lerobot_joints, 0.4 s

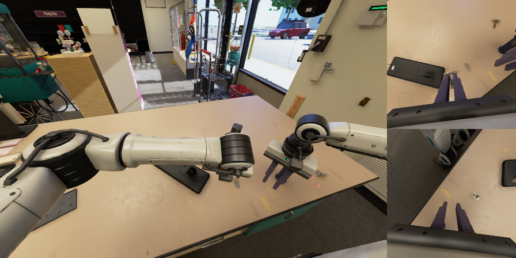R joints 86 87 -98 125 -94 80 97, 322 -370 105, -2 4 -100, 86 51 0, 28. L joints 84 -12 -92 92 -120 84 80, 387 -187 150, 37 -19 -91, -44 -90 0, 12. Torso joints 357. Base. Head -14 40. Camera 152 -21 576, 75 -19 -64, -25 -97 0
{"right_j1.pos": 86.3, "right_j2.pos": 87.1, "right_j3.pos": -98.3, "right_j4.pos": 124.7, "right_j5.pos": -94.0, "right_j6.pos": 79.9, "right_j7.pos": 97.0, "right_grip.pos": 22, "left_j1.pos": 84.4, "left_j2.pos": -12.1, "left_j3.pos": -92.4, "left_j4.pos": 92.4, "left_j5.pos": -119.8, "left_j6.pos": 84.1, "left_j7.pos": 79.7, "left_grip.pos": 9, "t1.pos": 357.0, "forward.pos": 0.0, "left.pos": 0.0, "turn_left.pos": 0.0, "pan.pos": -14.3, "tilt.pos": 39.7}

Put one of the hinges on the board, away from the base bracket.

{"right_j1.pos": 86.3, "right_j2.pos": 87.2, "right_j3.pos": -98.2, "right_j4.pos": 124.8, "right_j5.pos": -93.9, "right_j6.pos": 79.9, "right_j7.pos": 97.0, "right_grip.pos": 22, "left_j1.pos": 83.9, "left_j2.pos": -16.6, "left_j3.pos": -86.1, "left_j4.pos": 73.6, "left_j5.pos": -109.8, "left_j6.pos": 93.2, "left_j7.pos": 88.5, "left_grip.pos": 0, "t1.pos": 356.8, "forward.pos": 0.0, "left.pos": 0.0, "turn_left.pos": 0.0, "pan.pos": -14.3, "tilt.pos": 39.7}
